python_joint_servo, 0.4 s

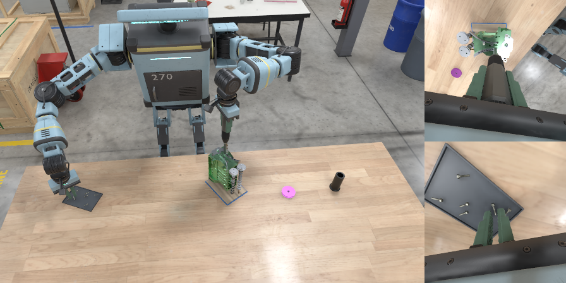R joints 79 58 -87 72 -98 66 -14, 492 -476 29, 0 0 -100, 49 -87 0, 10. L joints 122 43 -92 106 -77 96 -8, 457 202 352, 0 0 -100, -94 -34 0, 31. Torso joints 475. Base. Camera 1338 77 1191, -69 6 -72, 9 100 0
right.servo_j([1.387, 1.020, -1.512, 1.265, -1.717, 1.160, -0.249])
right.gripper.move(0.010)
left.servo_j([2.137, 0.759, -1.599, 1.842, -1.346, 1.671, -0.132])
left.gripper.move(0.031)
torso.move(0.475)
base.move(0.000, 0.000, 0.000)

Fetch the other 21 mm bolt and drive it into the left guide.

right.servo_j([1.365, 0.999, -1.515, 1.233, -1.721, 1.133, -0.257])
left.servo_j([2.129, 0.761, -1.603, 1.845, -1.351, 1.663, -0.133])
left.gripper.move(0.000)
